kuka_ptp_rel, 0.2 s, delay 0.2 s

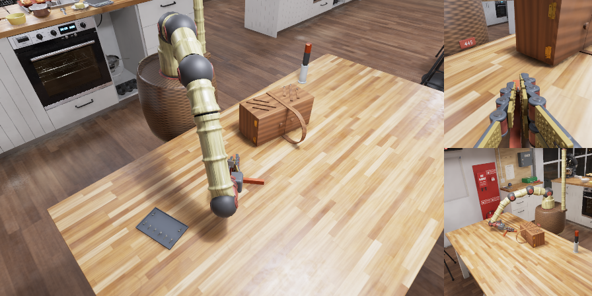R joints 26 74 18 49 25 109 16, 521 -118 794, -60 75 -27, 78 63 0, 6. Torso joints 225. Base. Camera 1090 -685 1587, -55 49 -67, 68 73 -2

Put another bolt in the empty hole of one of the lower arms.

PTP_REL {A1 0.05, A2 -0.28, A3 0.03, A4 0.19, A5 -0.04, A6 0.06, A7 -0.01}
GRIP(0.3)
